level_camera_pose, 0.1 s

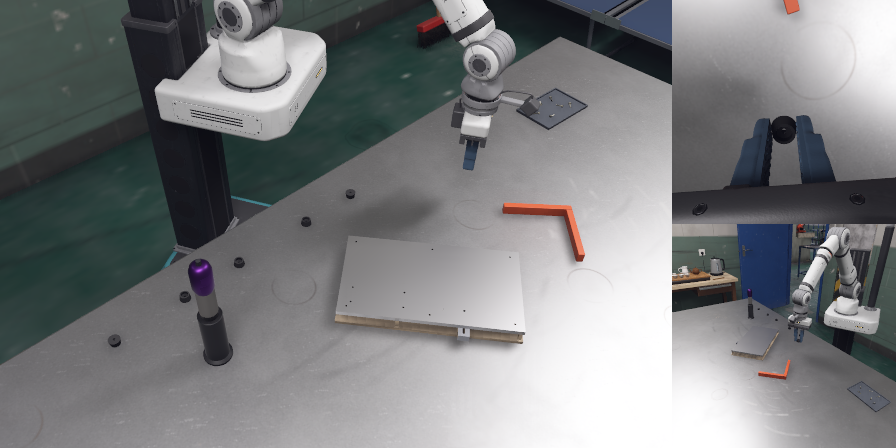R 261 788 968, 1 100 0, -28 0 -96, 18. Base. Camera 1651, 0 71 71, 100 0 0
R565697492501600500472500404018 B500500500

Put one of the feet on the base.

R569697479501600500465500406014
